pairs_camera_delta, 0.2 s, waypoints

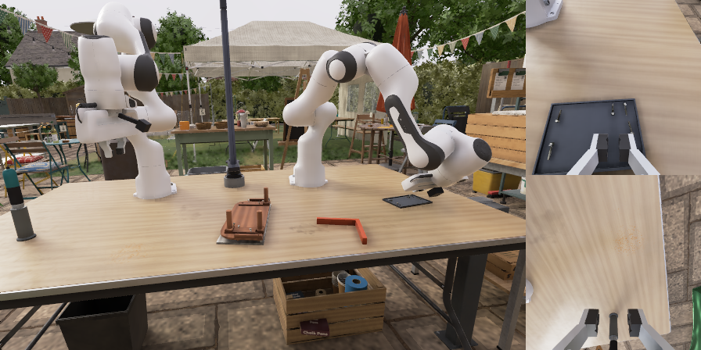R -398 -64 738, 3 97 25, -14 25 -96, 30. L 589 52 1036, -16 45 88, 97 -9 22, 11. Camera 380, -3 -97 -25

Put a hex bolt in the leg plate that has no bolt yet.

R: position x=+0 y=+0 z=-1 | L: position x=+0 y=+4 z=+6 rotation rx=-0.1 ry=+0.0 rz=-0.1
